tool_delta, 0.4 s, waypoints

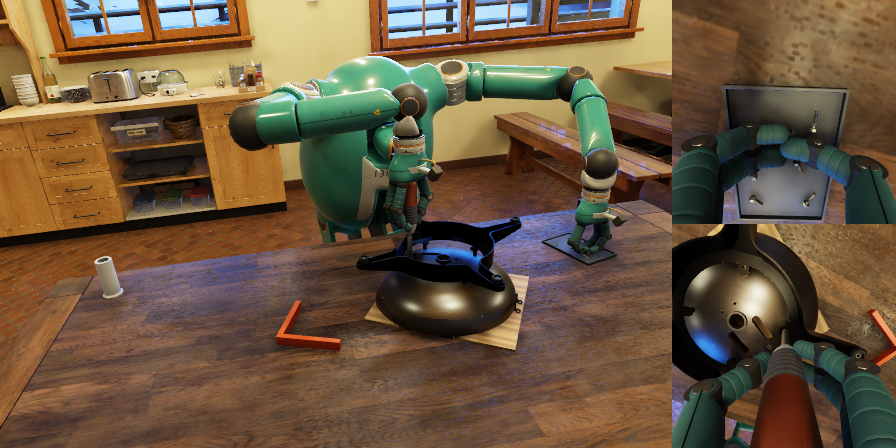R 119 405 893, 0 100 0, -81 0 -59, 18, tips 0 -19 146, 12 16 146, -12 17 146. L 586 613 1080, 0 100 1, -92 0 -38, 0, tips 0 6 128, 12 -5 129, -12 -5 129. Base. Camera 614, -3 41 91, 100 8 0

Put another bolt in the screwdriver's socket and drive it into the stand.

R499499505500499500485t500519492i500486495m500484494 L500500501t500499499i500501499m500501499 B500500500
